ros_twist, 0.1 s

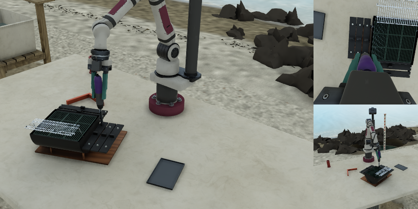R 400 -17 217, 23 12 -96, 43 -90 -1, 29. Camera 1178 902 839, -68 -55 -49, -64 77 1

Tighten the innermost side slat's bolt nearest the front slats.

twist: {linear: {x: 0.000, y: 0.000, z: -0.009}, angular: {x: 0.00, y: 0.00, z: 0.00}}
gripper: {position: 0.000}
